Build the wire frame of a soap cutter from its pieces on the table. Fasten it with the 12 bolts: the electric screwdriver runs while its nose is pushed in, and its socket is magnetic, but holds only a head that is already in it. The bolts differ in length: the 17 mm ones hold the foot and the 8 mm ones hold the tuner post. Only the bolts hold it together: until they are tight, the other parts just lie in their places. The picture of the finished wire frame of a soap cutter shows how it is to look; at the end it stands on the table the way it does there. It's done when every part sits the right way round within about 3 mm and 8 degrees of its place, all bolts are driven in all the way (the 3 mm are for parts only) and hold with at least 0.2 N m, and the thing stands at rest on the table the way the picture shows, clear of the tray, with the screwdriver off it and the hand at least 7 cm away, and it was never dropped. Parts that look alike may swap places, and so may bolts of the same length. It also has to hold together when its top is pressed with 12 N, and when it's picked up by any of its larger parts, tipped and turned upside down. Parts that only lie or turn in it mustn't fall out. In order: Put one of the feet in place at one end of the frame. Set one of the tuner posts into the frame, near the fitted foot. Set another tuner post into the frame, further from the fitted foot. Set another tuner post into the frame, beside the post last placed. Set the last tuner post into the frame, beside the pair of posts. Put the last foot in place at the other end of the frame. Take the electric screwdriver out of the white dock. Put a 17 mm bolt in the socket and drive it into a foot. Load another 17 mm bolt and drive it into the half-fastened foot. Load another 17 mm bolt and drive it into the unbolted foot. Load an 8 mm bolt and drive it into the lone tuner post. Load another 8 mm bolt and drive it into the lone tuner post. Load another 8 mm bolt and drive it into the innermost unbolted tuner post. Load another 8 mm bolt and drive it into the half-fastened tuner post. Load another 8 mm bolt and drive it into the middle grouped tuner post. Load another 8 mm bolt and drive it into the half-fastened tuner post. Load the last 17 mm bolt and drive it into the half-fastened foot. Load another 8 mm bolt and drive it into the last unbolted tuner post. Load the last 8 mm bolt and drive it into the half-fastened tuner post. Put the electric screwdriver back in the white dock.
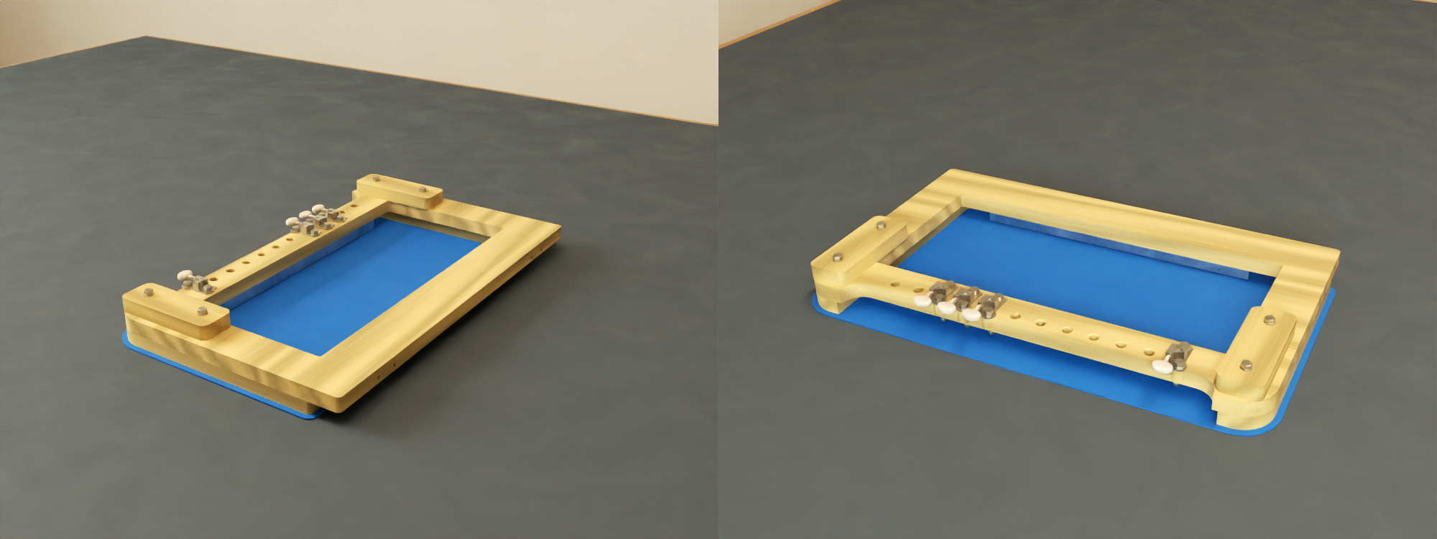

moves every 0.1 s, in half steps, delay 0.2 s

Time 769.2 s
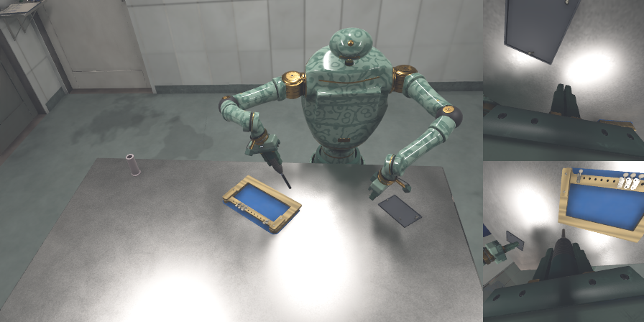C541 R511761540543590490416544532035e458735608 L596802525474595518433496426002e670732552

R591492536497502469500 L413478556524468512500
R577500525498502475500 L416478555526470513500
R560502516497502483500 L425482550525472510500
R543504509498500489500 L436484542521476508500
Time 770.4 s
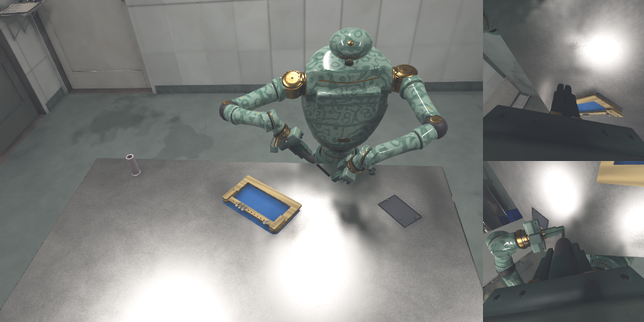C541 R537762548564576487431565532036e458741610 L565795544451581532465516408002e659741551

L500498502
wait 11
R502500500
R504504501
R506506503500500498500
R506504503
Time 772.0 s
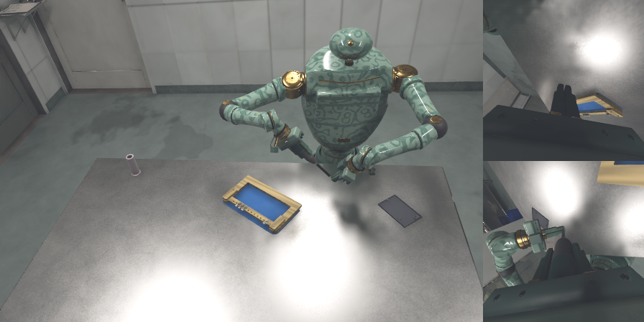C541 R538763548564576487431565532036e458741610 L565795544451581532465516408002e659741551

R506502503 L502498502
R504502501
R504500501
L500498500
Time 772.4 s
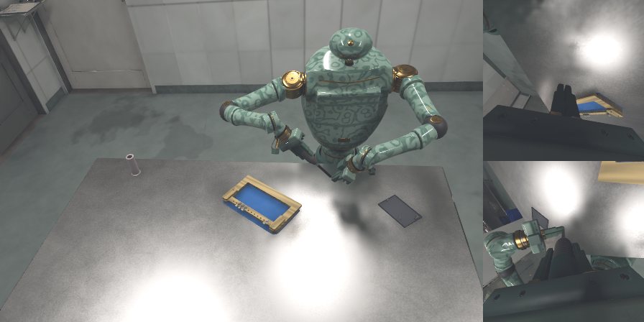C541 R539764548565575487431565532036e458742610 L565795544451581532465516408002e660741551

R502500502
hold
R502500502
hold
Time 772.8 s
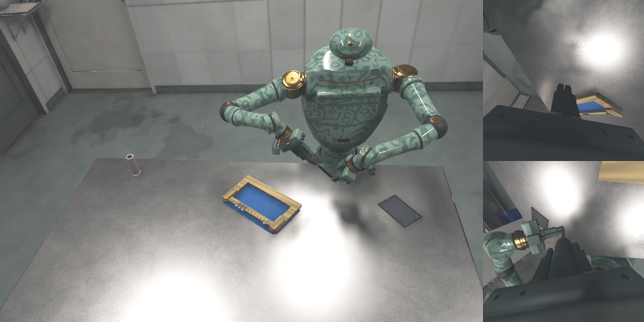C541 R539765548565575487431565532036e458743609 L565795544451581532465516408002e660741551

hold
R502498500
hold
hold
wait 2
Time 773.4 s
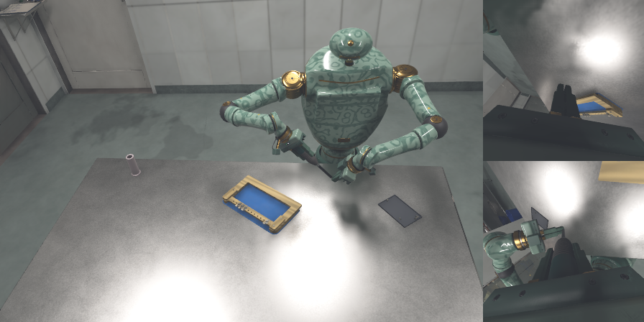C541 R539765548565575487431565532036e458743609 L565795544451581532465516408002e659741551

hold
Re505516497
hold
hold
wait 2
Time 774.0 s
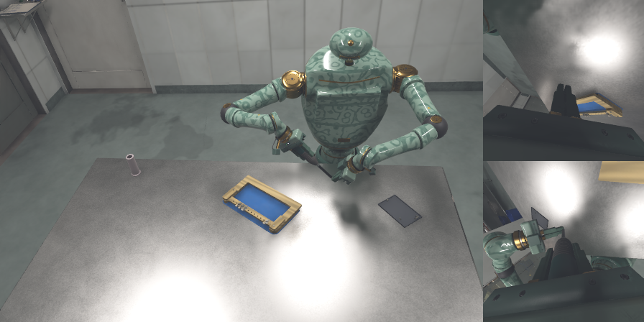C541 R539765548565575487431565532036e459745609 L565795544451581532465516408002e659740551

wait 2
R502500502506508499500
R502500502517520497500
R502498502523528496500
R502498502525530494500
R502498500525530494500
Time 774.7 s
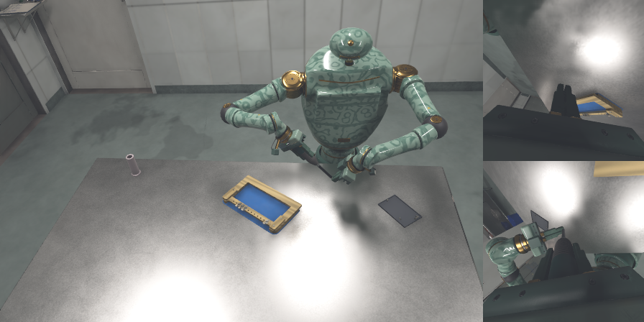C541 R539765548564575487436563544036e459745609 L565795544451581532465516408002e659741551

R502498500525530494500
R502498502525530494500
R502500502525528494500
R502500502525528494500
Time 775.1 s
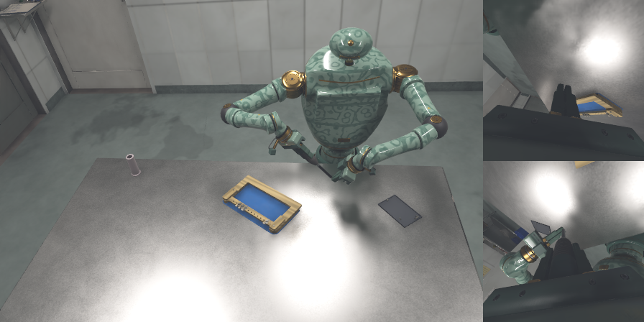C541 R539765548564576487450554568036e459745609 L565795544451581532465516408002e659740551

R502500502525530494500
R500500500525530494500
R500500500525528494500
R502498498525528496500
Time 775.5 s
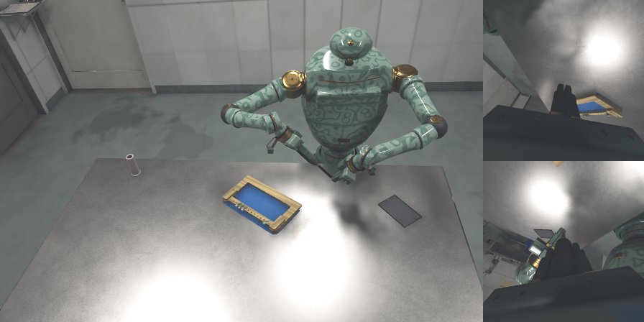C541 R539765548564575487469541586036e459745609 L565795544451581532465516408002e659741551

R502498498525530496500
R502496500525530496500
R502498502523530496500
R502498502523528496500
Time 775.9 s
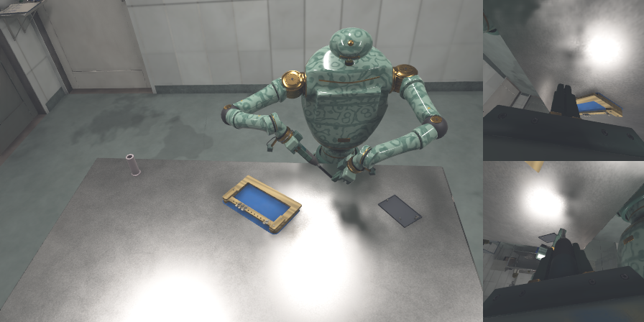C541 R539766548565575489490523597036e459746608 L565795544451581532465516408002e659741551

R500498502525528494500
R500500502525528494500
R500500502525528494500
R500500502525528496500
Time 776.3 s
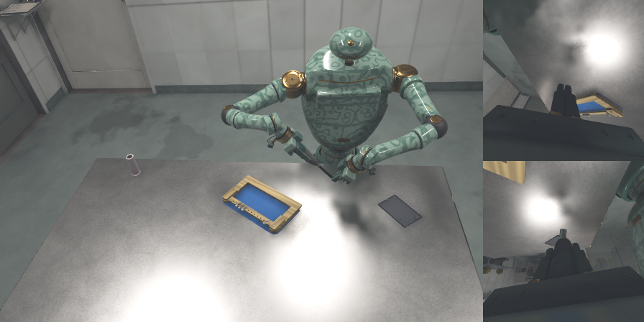C541 R539766548565575489512505599036e460746608 L565795544451581532465516408002e659741551

R502500500525530496500
R502500500525530496500
R502498502525528496500
R502498502517520497500
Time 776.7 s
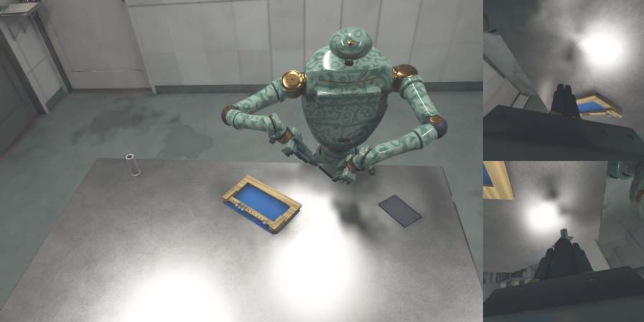C541 R539766548565575489533486593036e460747608 L565795544451581532465516408002e659741551

hold
hold
hold
hold
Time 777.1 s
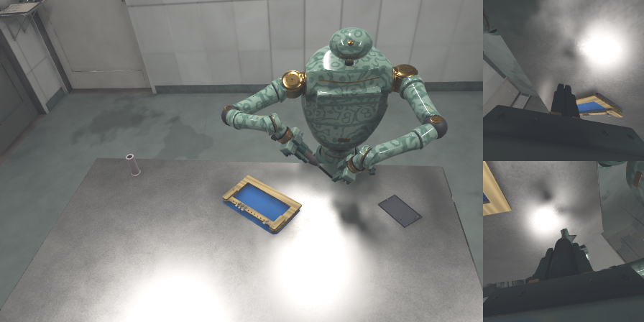C541 R539766548565575489543476587036e460747608 L565795544451581532465516408002e659741551

hold
Re507522493
hold
hold
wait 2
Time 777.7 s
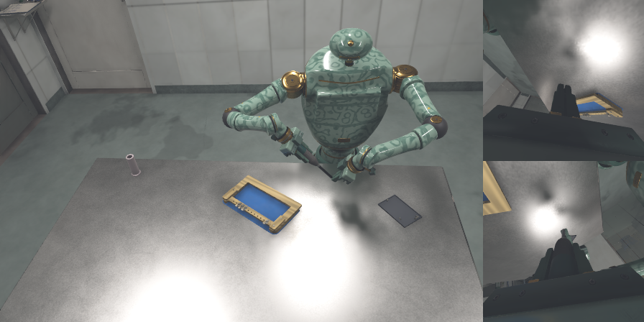C541 R539766548565575489543476587036e460750607 L565795544451581532465516408002e659741551

hold
hold
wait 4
L500500502500500502514
hold
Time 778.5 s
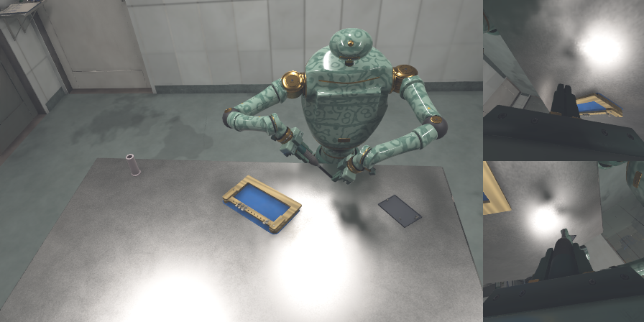C541 R539766548565575489543476587036e461750607 L565795544451581532465516408002e660741551

hold
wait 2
R498494502 L502498500
R496492501 L504494499
R491488503 L509492497500498498500
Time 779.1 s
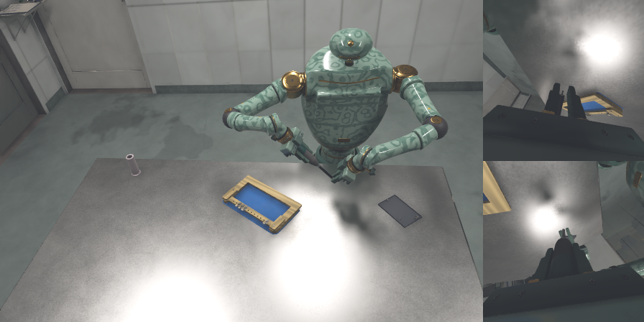C541 R539766548565575489543476587036e461750607 L565795544451581532465515408016e660741551

R487486504 L515492492501496496500
R478484500502500502500 L527494484499494492500
R462486496503500509500 L541500473500492488500
R445490491502500514500 L557510461499486482500
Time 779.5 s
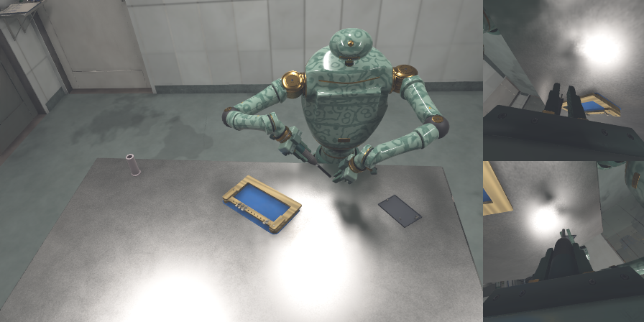C541 R537765548565575489543476587036e460749608 L567794543451581532467516407016e661740551

R428494484503500521500 L571516453498480477500
R406500478505500527500 L579520451498478473500
R393504476505500531500 L584522449497476471500
R387504475504500533500 L588524448495474471500
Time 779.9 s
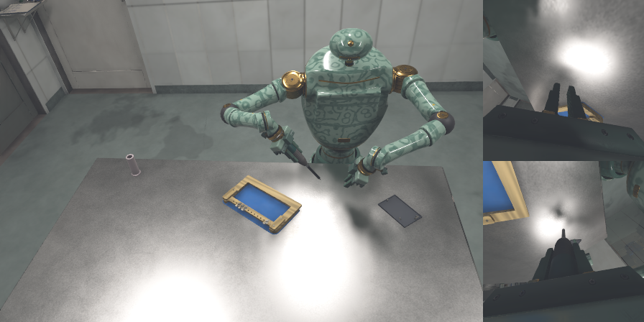C541 R526763546557582491545479587036e459744609 L578796535459587527479519404016e666736551

R387504475506502536500 L588524448493472470500
R387506475506502536500 L589524444493472472500
R387508475504500535500 L585522441492472474500
R387508475504500533500 L585522443490472474500e506482503
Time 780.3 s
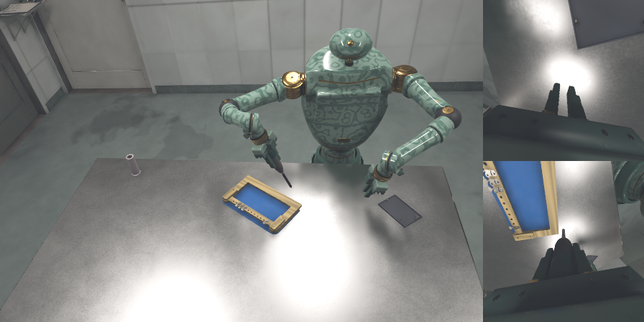C541 R502765540535593495549486586036e458738607 L597801524474595517502518402016e671732552

R393506476505500531500 L582520447490474474500
R408508480505500529500 L575516450490476478500
R432514484504500523500 L566516458489478482500
R455516490501500516500 L552512468490484486500
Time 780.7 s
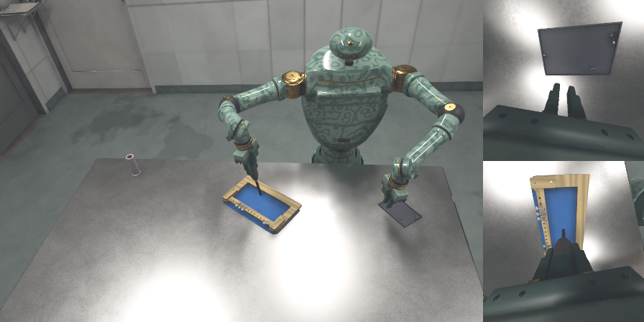C541 R478767535512599499551495586036e459732605 L615806511490599507525510404016e673729553

R472516495500500510500 L534506479493490491500
R488516500 L518502491497494493500
R500512500 L507500497
R502506500
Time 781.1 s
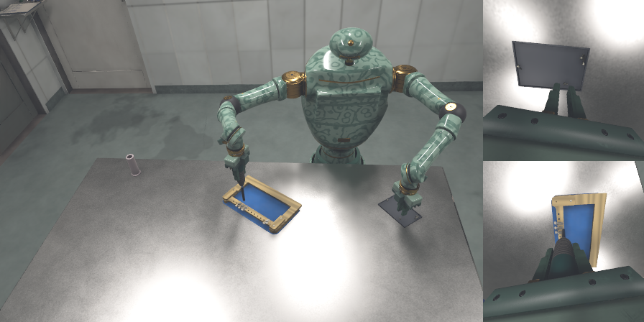C541 R467771532500600501552500586036e460731603 L627809504499600501537501407016e674729553

R502502502
hold
hold
hold
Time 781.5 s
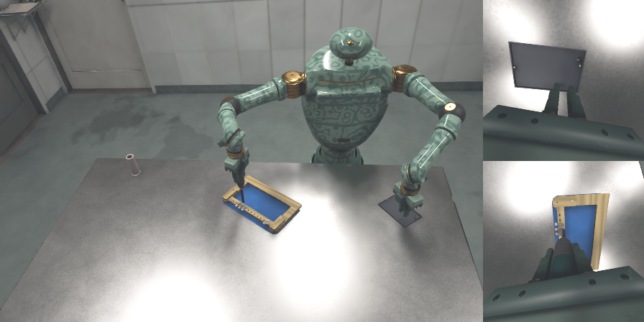C541 R467773532499600501552500586036e460732603 L628809503501600500538500408016e674728553

hold
hold
hold
hold
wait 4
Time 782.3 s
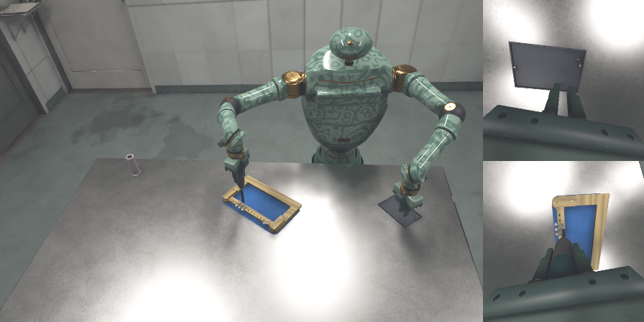C541 R467773532499600501552500586036e460733603 L628809503501600500538500408016e674728553

hold
hold
hold
hold
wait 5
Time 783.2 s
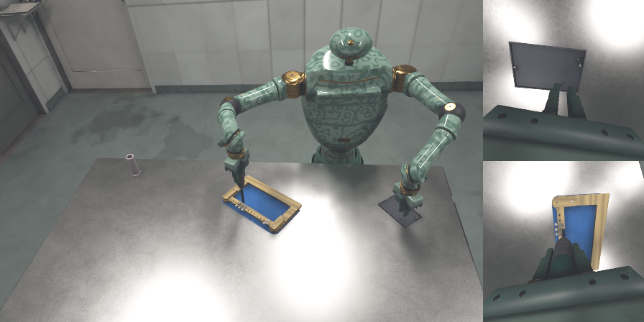C541 R467773532499600501552500586036e460733603 L628809503501600500538500408016e674728553

R500496500
R500498498
R500502500
R500506500
hold
R502500500
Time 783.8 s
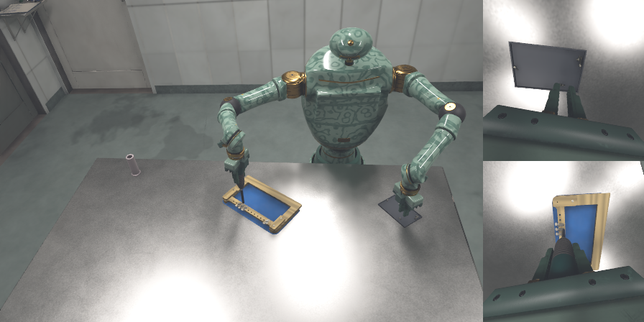C541 R467774531499600501552500586036e460733603 L628809503501600500538500408016e674728553

hold
hold
R502498502
hold
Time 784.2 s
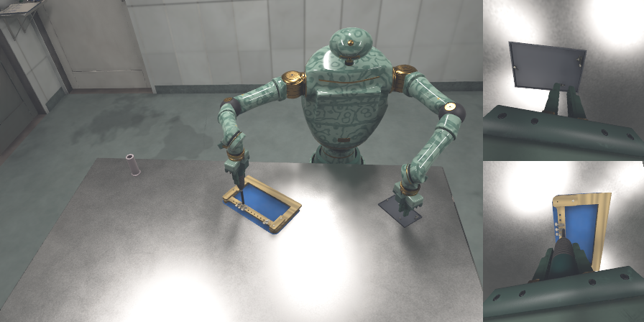C541 R467775531499600501552500586036e460733602 L628809503501600500538500408016e674728553

R502500502
R499500504
hold
R498498502
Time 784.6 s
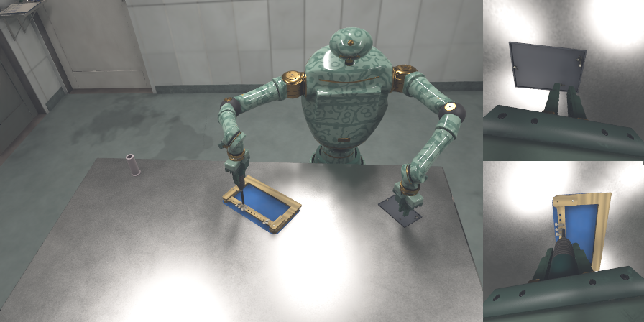C541 R467775531499600500552500586036e460733603 L628809504501600500538500408016e674728553

R498498500
R500498498
R504498501
hold
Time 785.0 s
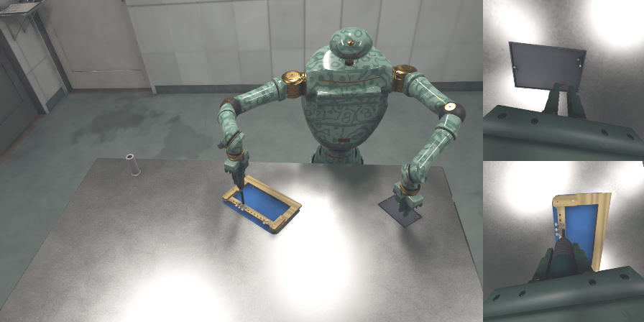C541 R466775531500600501552499586036e460733602 L628809503501600500538500408016e674728553

R501498504
hold
hold
R500498500
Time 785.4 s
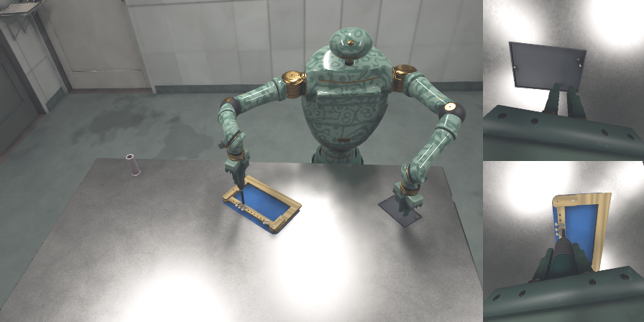C541 R467775531499600500552500586036e460733603 L628809503501600500538500408016e674728553

hold
hold
R502496500
R502498500
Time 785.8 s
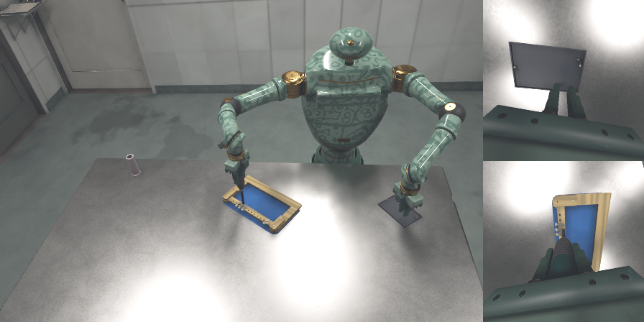C541 R467775531499600501552500586036e460733602 L628809503501600500538500408016e674728553

hold
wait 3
R500498502
hold
R502498502
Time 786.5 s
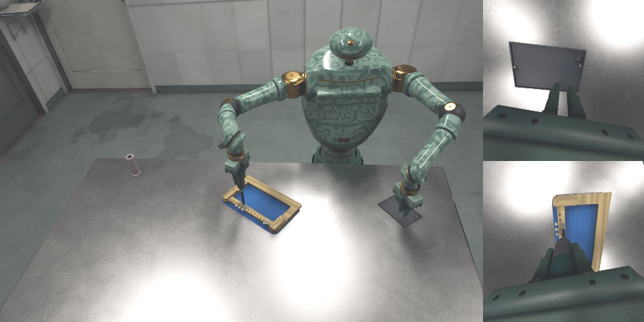C541 R467775531499600501552500586036e460733602 L628809503501600500538500408016e674728553

hold
hold
hold
hold
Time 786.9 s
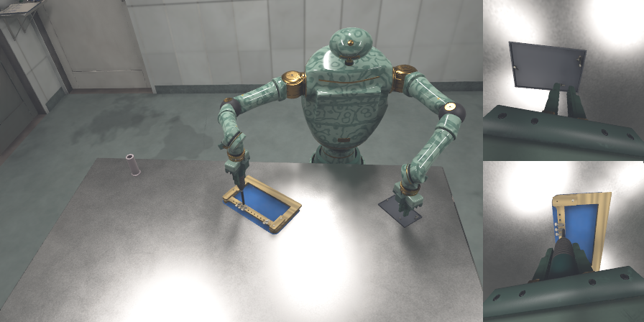C541 R467776531499600501552500586036e460734603 L628809503501600500538500408016e674728553

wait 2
R500502500
R500506500
R502510502
R502512502
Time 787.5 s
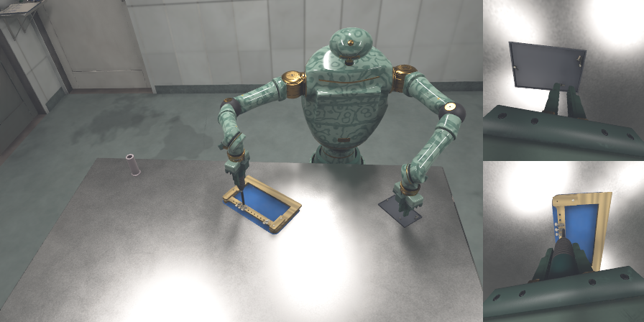C541 R467776531499600501552500586036e460734602 L628809504501600500538500408016e674728553

L500500500
R498508502
R500510502
hold
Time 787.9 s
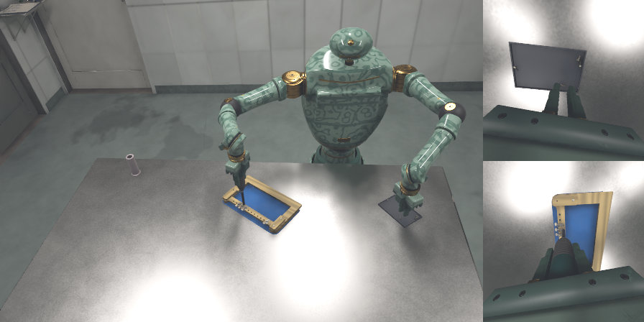C541 R467777531499600500552500586036e460734603 L628809504501600500538500408016e674728553

hold
R498510500
hold
R500512502
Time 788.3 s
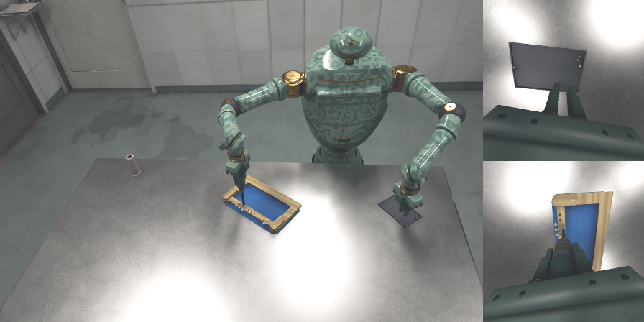C541 R467777531499600500552500586036e460734603 L628809504501600500538500408016e674729553

hold
hold
hold
hold
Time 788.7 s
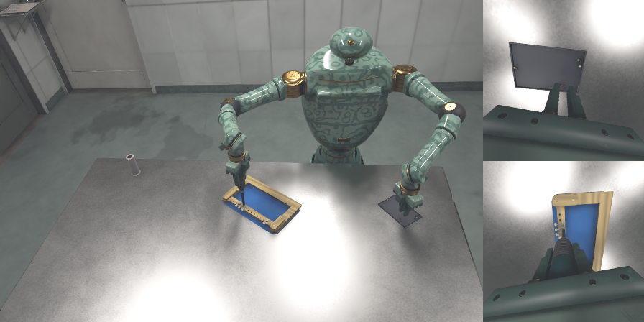C541 R467777531499600500552500586036e460735603 L628809504501600500538500408016e674729553

hold
R498512502
hold
hold
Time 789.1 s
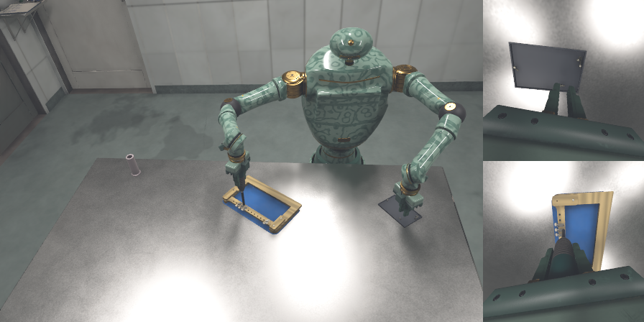C541 R467777531499600500552500586036e460735603 L628809504501600500538500408016e674729553

R500512500
hold
hold
hold
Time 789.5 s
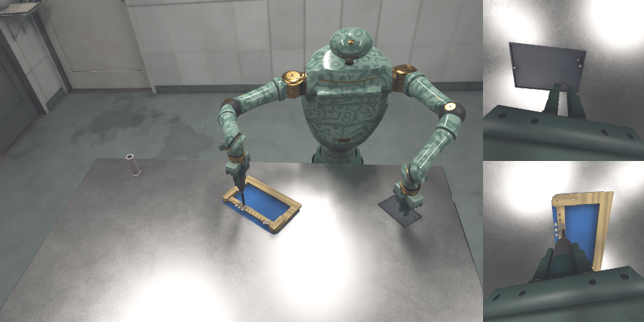C541 R467778531499600500552500586036e460735603 L628809504501600500538500408016e674729553

R498512502
hold
hold
R500512502
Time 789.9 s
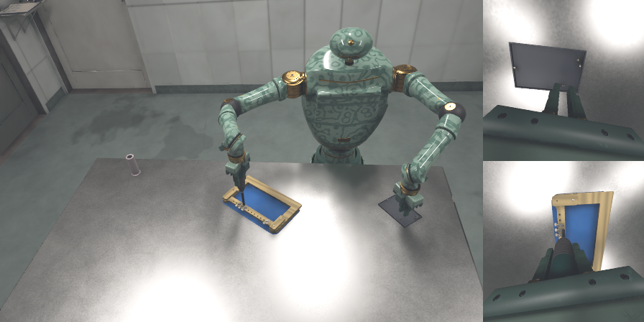C541 R467778531499600500552500586036e460735603 L628809504501600500538500408016e674729553

hold
hold
hold
R498514500
